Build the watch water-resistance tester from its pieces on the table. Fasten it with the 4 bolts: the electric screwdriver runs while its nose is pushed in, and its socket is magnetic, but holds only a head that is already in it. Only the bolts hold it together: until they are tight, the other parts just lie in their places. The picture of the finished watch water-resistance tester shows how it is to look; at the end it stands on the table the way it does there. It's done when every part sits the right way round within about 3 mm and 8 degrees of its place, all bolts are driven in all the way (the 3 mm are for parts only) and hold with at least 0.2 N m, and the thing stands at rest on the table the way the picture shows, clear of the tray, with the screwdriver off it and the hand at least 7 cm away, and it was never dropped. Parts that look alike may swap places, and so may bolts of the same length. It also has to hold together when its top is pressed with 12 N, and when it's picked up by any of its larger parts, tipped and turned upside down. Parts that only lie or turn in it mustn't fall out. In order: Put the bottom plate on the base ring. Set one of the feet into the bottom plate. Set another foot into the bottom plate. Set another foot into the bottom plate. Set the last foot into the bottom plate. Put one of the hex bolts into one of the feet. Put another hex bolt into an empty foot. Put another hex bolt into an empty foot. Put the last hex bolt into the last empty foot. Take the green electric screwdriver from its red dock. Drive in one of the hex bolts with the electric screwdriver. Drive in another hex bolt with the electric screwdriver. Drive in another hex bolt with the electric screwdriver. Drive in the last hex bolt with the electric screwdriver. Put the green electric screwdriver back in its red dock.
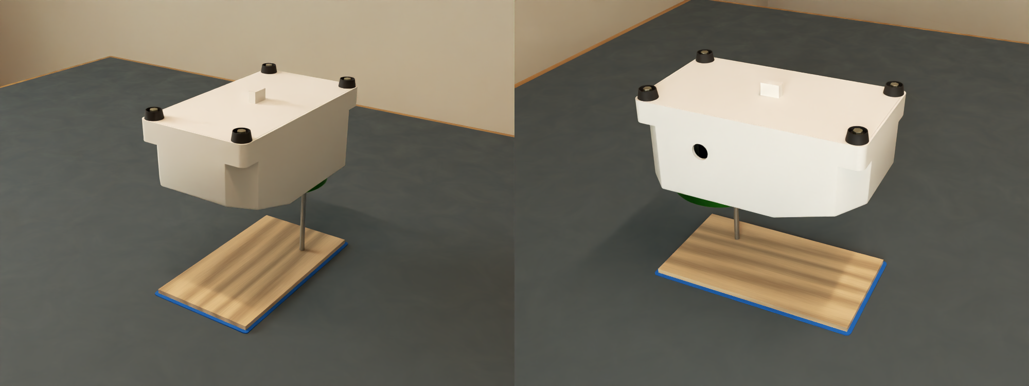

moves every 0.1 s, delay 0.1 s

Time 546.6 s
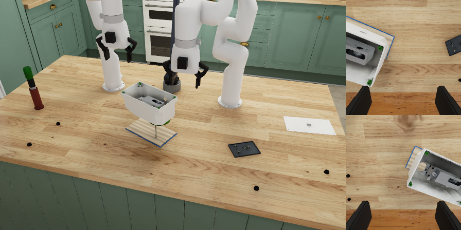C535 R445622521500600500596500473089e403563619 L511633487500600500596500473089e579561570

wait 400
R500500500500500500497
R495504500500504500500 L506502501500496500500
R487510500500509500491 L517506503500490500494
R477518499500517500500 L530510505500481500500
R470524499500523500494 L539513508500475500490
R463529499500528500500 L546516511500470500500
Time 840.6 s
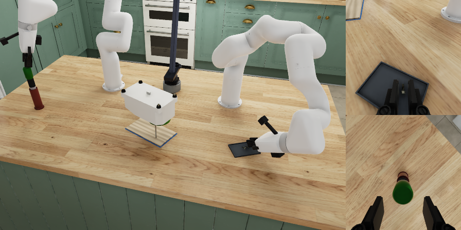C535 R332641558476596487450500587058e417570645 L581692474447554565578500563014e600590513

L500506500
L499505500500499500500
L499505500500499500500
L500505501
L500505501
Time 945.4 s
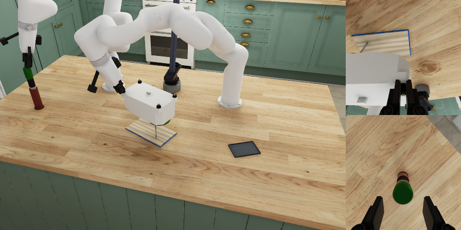C535 R332641558476596487450500587058e417570645 L445649509531592524430505571008e521595535

hold
hold
hold
hold
hold
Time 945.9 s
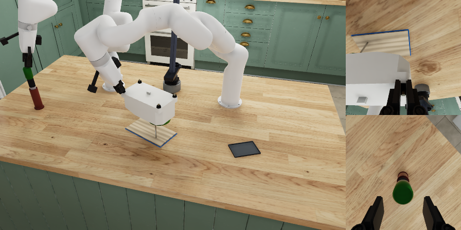C535 R332641558476596487450500587058e417570645 L445649509531592524430505571008e521595535

hold
hold
hold
hold
hold
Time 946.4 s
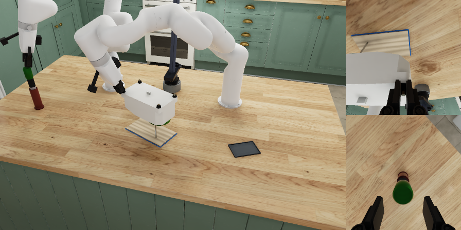C535 R332641558476596487450500587058e417570645 L445649509531592524430505571008e521595535

hold
hold
hold
hold
hold
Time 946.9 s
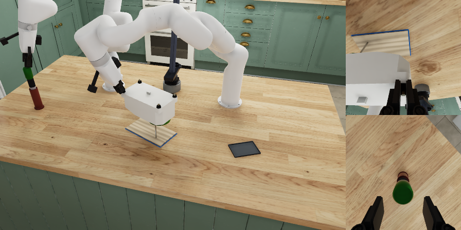C535 R332641558476596487450500587058e417570645 L445649509531592524430505571008e521595535

hold
hold
hold
hold
hold
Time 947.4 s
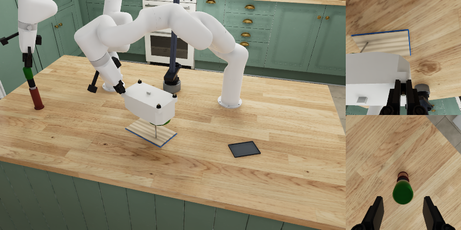C535 R332641558476596487450500587058e417570645 L445649509531592524430505571008e521595535

hold
hold
hold
hold
hold
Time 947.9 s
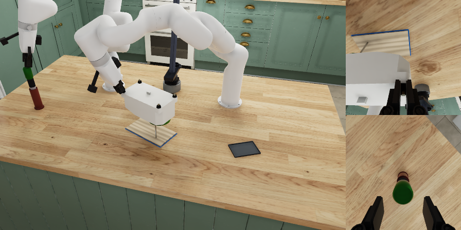C535 R332641558476596487450500587058e417570645 L445649509531592524430505571008e521595535

hold
hold
hold
hold
hold
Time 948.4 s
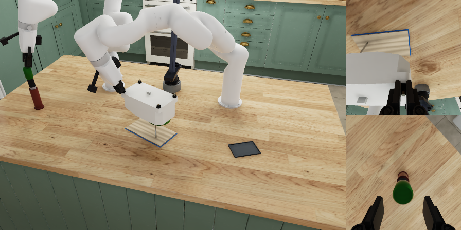C535 R332641558476596487450500587058e417570645 L445649509531592524430505571008e521595535

hold
hold
hold
hold
hold
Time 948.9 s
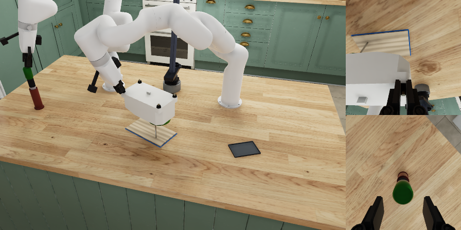C535 R332641558476596487450500587058e417570645 L445649509531592524430505571008e521595535

hold
hold
hold
hold
hold
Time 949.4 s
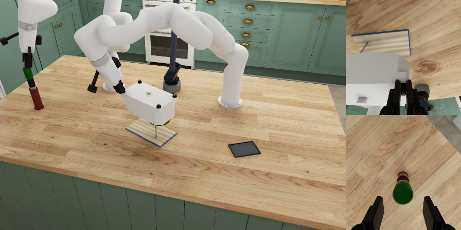C535 R332641558476596487450500587058e417570645 L445649509531592524430505571008e521595535

hold
hold
hold
hold
hold
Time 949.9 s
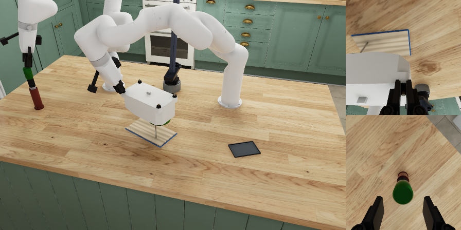C535 R332641558476596487450500587058e417570645 L445649509531592524430505571008e521595535

hold
hold
hold
hold
hold
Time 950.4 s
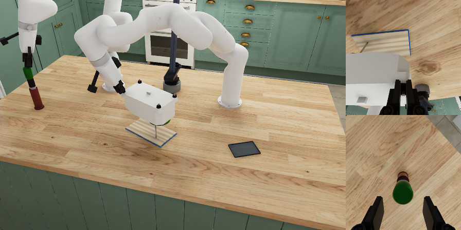C535 R332641558476596487450500587058e417570645 L445649509531592524430505571008e521595535

hold
hold
hold
hold
hold
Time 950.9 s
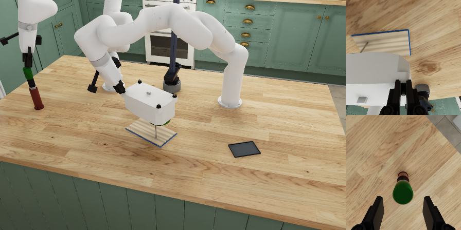C535 R332641558476596487450500587058e417570645 L445649509531592524430505571008e521595535

hold
hold
hold
hold
hold
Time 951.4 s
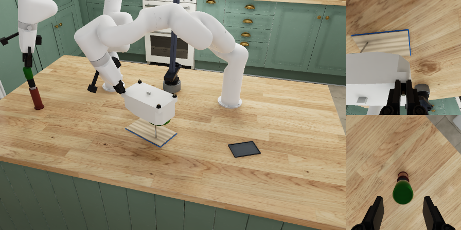C535 R332641558476596487450500587058e417570645 L445649509531592524430505571008e521595535

hold
hold
hold
hold
hold
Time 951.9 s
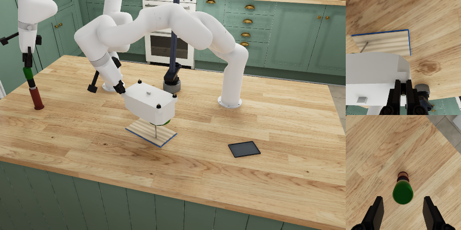C535 R332641558476596487450500587058e417570645 L445649509531592524430505571008e521595535

hold
hold
hold
hold
hold
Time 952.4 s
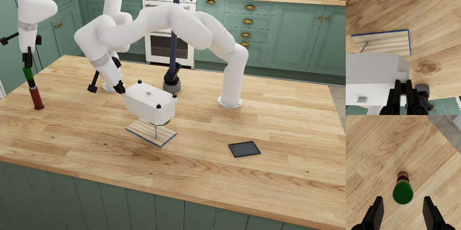C535 R332641558476596487450500587058e417570645 L445649509531592524430505571008e521595535

hold
hold
hold
hold
hold
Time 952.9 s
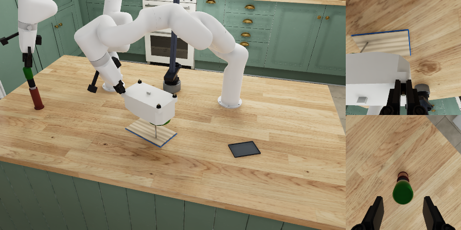C535 R332641558476596487450500587058e417570645 L445649509531592524430505571008e521595535

hold
hold
hold
hold
hold
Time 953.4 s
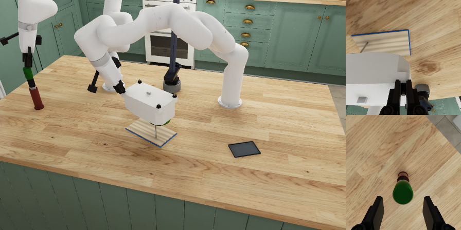C535 R332641558476596487450500587058e417570645 L445649509531592524430505571008e521595535

hold
hold
hold
hold
hold
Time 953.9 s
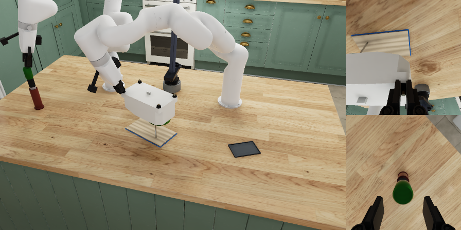C535 R332641558476596487450500587058e417570645 L445649509531592524430505571008e521595535

hold
hold
hold
hold
hold
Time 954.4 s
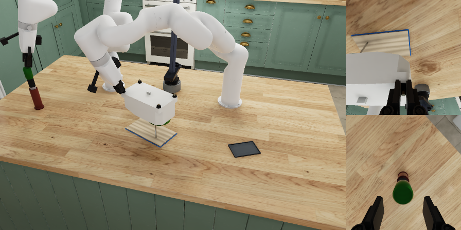C535 R332641558476596487450500587058e417570645 L445649509531592524430505571008e521595535

hold
hold
hold
hold
hold
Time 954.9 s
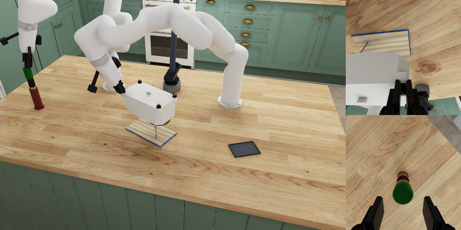C535 R332641558476596487450500587058e417570645 L445649509531592524430505571008e521595535

hold
hold
hold
hold
hold
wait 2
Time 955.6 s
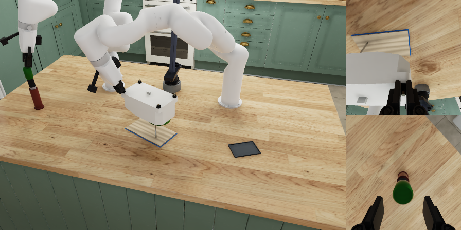C535 R332641558476596487450500587058e417570645 L445649509531592524430505571008e521595535

hold
hold
hold
hold
hold
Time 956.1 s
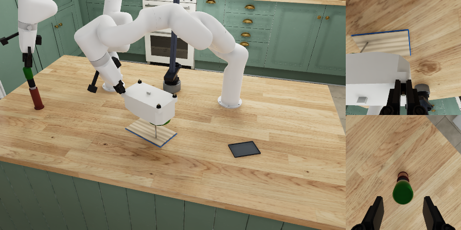C535 R332641558476596487450500587058e417570645 L445649509531592524430505571008e521595535

hold
hold
hold
hold
hold
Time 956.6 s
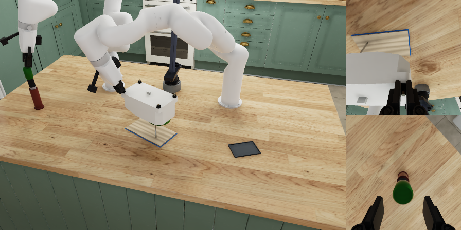C535 R332641558476596487450500587058e417570645 L445649509531592524430505571008e521595535

hold
hold
hold
hold
hold
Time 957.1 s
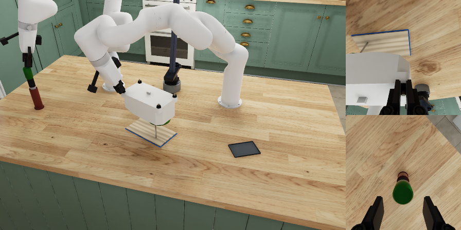C535 R332641558476596487450500587058e417570645 L445649509531592524430505571008e521595535

hold
hold
hold
hold
hold
hold
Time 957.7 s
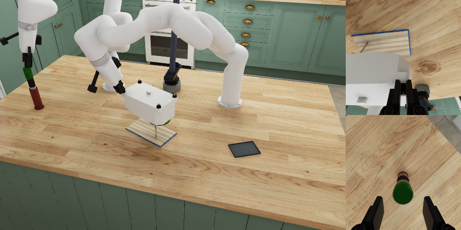C535 R332641558476596487450500587058e417570645 L445649509531592524430505571008e521595535

hold
hold
hold
hold
hold
hold
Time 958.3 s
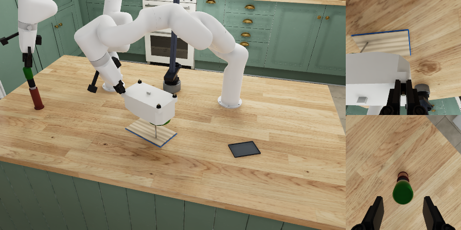C535 R332641558476596487450500587058e417570645 L445649509531592524430505571008e521595535

hold
hold
hold
hold
hold
hold
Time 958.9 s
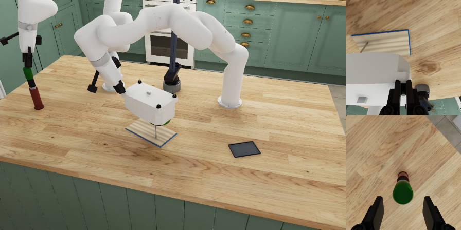C535 R332641558476596487450500587058e417570645 L445649509531592524430505571008e521595535

hold
hold
hold
hold
hold
hold
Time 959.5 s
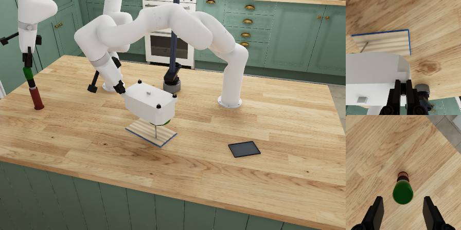C535 R332641558476596487450500587058e417570645 L445649509531592524430505571008e521595535

hold
hold
hold
hold
hold
hold
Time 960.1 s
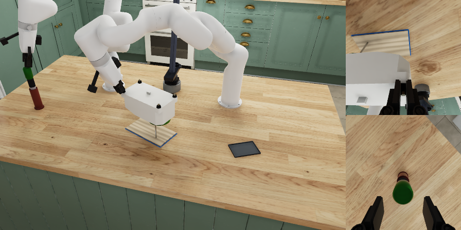C535 R332641558476596487450500587058e417570645 L445649509531592524430505571008e521595535

hold
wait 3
R499505499
R498514498
R497523498
R496527497
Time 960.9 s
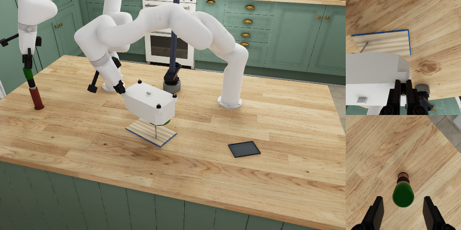C535 R331643558476596487450500587058e417569644 L445649509531592524430505571008e521595535

R495525497
R495521498
R496514498
R499507499
hold
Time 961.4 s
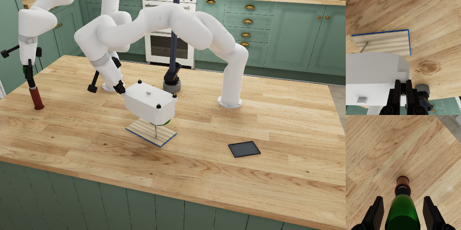C535 R329655556476596487450500587058e413566637 L445649509531592524430505571008e521595535

hold
hold
R500500500500500500460
R500500500500500500460
R500500500500500500460
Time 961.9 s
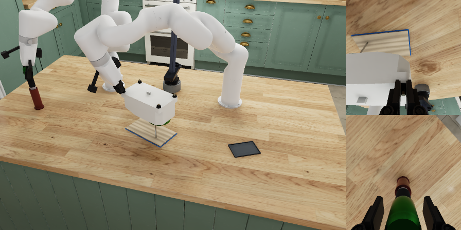C535 R329656556476596487450500587058e413566637 L445649509531592524430505571008e521595535

R500500500500500500460
R500500500500500500460
R500500500500500500462
hold
hold
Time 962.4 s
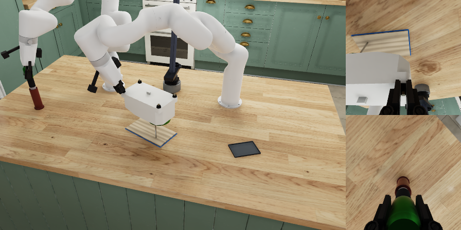C535 R329656556476596487450500587036e413566637 L445649509531592524430505571008e521595535

hold
hold
hold
hold
hold
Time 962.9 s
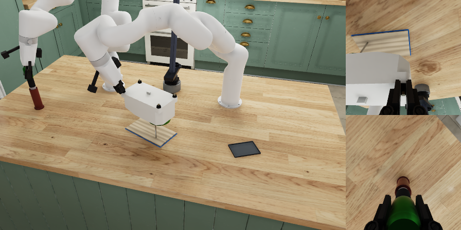C535 R329656556476596486450500587036e413566637 L445649509531592524430505571008e521595535

hold
hold
hold
hold
hold
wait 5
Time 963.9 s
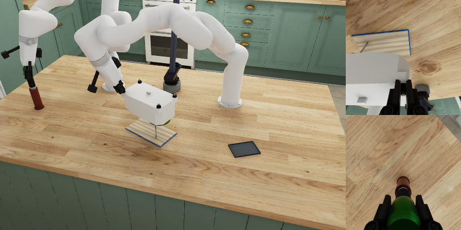C535 R329656556476596486450500587036e413566637 L445649509531592524430505571008e521595535

hold
hold
hold
hold
hold
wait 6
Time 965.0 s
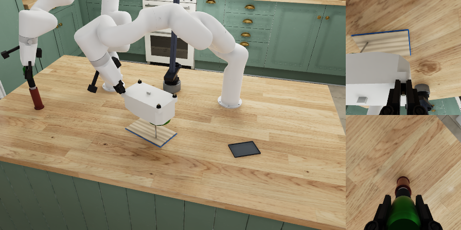C535 R329656556476596486450500587036e413566637 L445649509531592524430505571008e521595535

hold
hold
hold
hold
hold
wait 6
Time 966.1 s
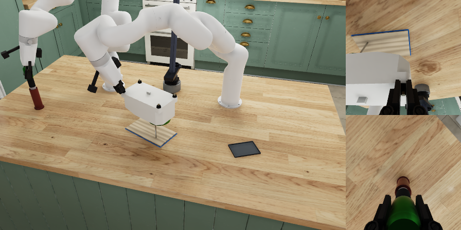C535 R329656556476596486450500587036e413566637 L445649509531592524430505571008e521595535

hold
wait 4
L500501500500500500508
hold
hold
hold
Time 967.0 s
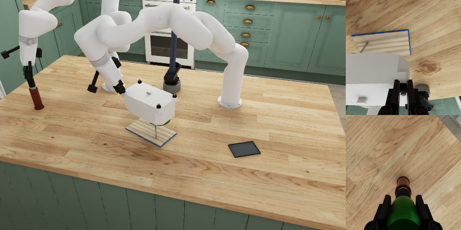C535 R329656556476596486450500587036e413566637 L445649509531592524430505571015e521595535

R500497500 L500497500
R500489500 L500489499
R500478500 L501481499
R499468499 L506478499499499501500
R499464499 L513481498498498500500
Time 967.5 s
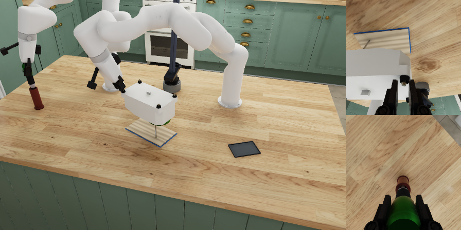C535 R329650556476596487450500587036e414567639 L446644509530592524430505571016e520596535

R500463499 L522487494497496500500
R500461500e500504509 L531494492497495501500
R499458500 L538497491497494502500
R500456500 L541497491496493502500
R505454498500498500500 L545498490495492501500
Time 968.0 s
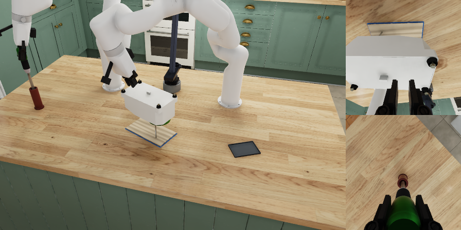C535 R329629556476596487450500587036e416569643 L461639505527594521424507565016e535579539

R513457496500494500500 L547498489495492501500
R528464493500487500500 L550499489495492502500
R540476492500482500500 L551498488496492502500
R547486491500479500500e498515524 L551497489496492502500
R550491491500477500500 L552497488495491502500
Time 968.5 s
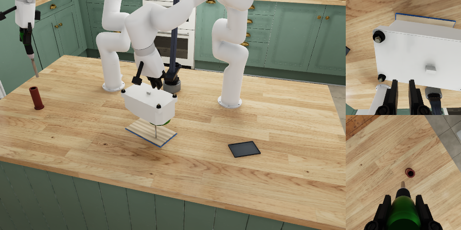C535 R342611554479596481433500574036e417572649 L487638499521596516415510552016e556566550

R551493491501477500500 L551498488495491502500
R552493490500477500500 L552499489496491502500
R550493490500477499500 L550499489496492502500
R551493491500477499500e484510510 L551498489496492502500
R550492491500478500500 L550498489496492502500
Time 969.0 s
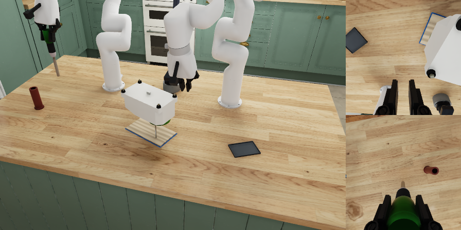C535 R370608548488596475408499539036e414579659 L515637492515598511407510536016e573561565

R550493491500477500500 L551498489496491503500
R550493491500477499500 L551499489496491503500
R550492491500478499500 L551499489496491502500e517504518
R552492491500477500500 L551499488497491502500
R551492492500477500500 L550499488497492503500
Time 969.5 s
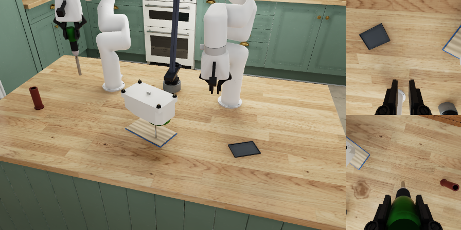C535 R398604544500596472400499497036e405582660 L543637486508599506402507519016e583562577

R551493491500477499500e482493486 L551500488497492503500
R550492490500478499500 L550498488496491503500
R550492491500477499500 L547498489497491502500
R552492491500477500500 L542498490497493502500
R550493491500478500500 L530499493498495502500
